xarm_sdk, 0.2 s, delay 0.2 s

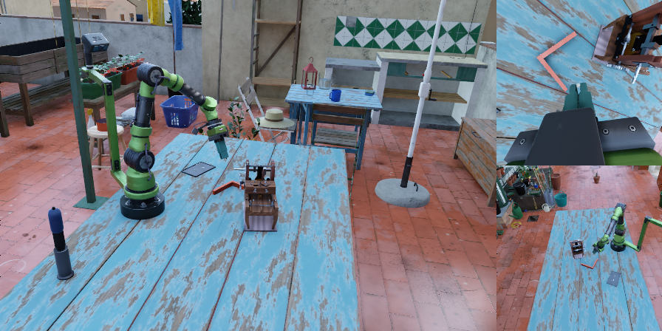R 352 -29 168, 10 -44 -89, -5 -90 44, 6. Camera -461 -1364 811, 53 75 -40, 83 -56 4
arm.set_servo_cartesian([352.5, -28.9, 168.1, 154.0, -6.3, -0.2])
arm.set_gripper_position(53)

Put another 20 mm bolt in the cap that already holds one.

arm.set_servo_cartesian([348.8, -103.6, 209.3, 163.5, -25.5, -14.9])
arm.set_gripper_position(0)
